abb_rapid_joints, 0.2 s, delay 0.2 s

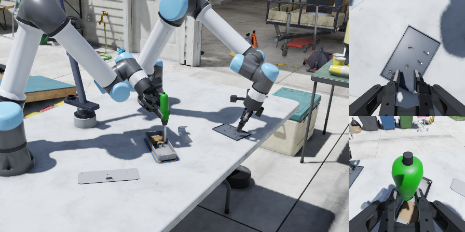R joints 58 23 119 170 136 54, 401 43 150, 79 -11 -60, -15 -99 0, 31. L joints -6 30 95 105 87 8, 619 329 44, -34 -9 -94, -25 97 0, 30. Camera 1243 -1134 758, -51 76 -40, 83 56 2
T_ROB_R: MoveAbsJ [57.6,22.7,118.9,169.8,136.3,53.6], vmax, fine, tool0;
T_ROB_R: g_MoveTo 31.5;
T_ROB_L: MoveAbsJ [-5.9,30.3,95.0,105.5,86.9,8.4], vmax, fine, tool0;
T_ROB_L: g_MoveTo 30.0;

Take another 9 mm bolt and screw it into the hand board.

T_ROB_R: MoveAbsJ [57.6,22.8,118.6,168.9,136.2,53.7], vmax, fine, tool0;
T_ROB_R: g_MoveTo 21.7;
T_ROB_L: MoveAbsJ [-5.4,27.2,101.0,115.0,87.9,8.8], vmax, fine, tool0;
T_ROB_L: g_MoveTo 9.8;
